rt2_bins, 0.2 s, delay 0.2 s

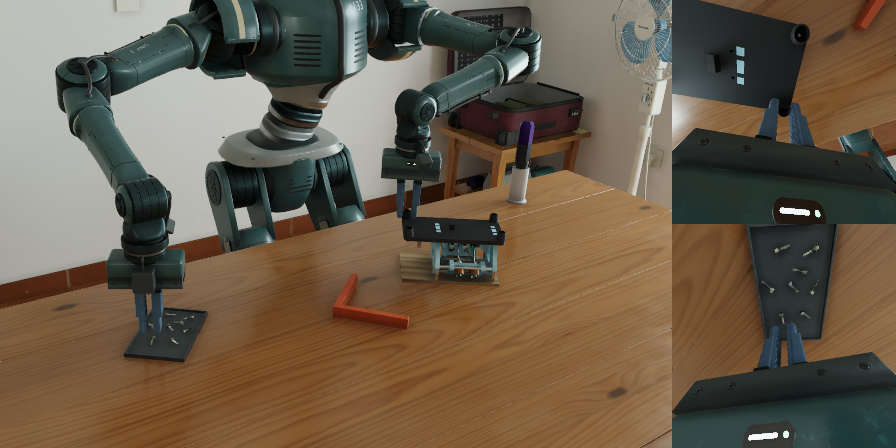R 425 -534 44, 0 0 -100, 50 87 0, 10. L 379 19 105, 0 0 -100, -62 -78 0, 16. Base. Camera 1435 -905 688, -74 53 -40, 57 82 4

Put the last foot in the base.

0 128 128 128 128 128 128 232 129 128 128 128 128 128 192 128 128 128
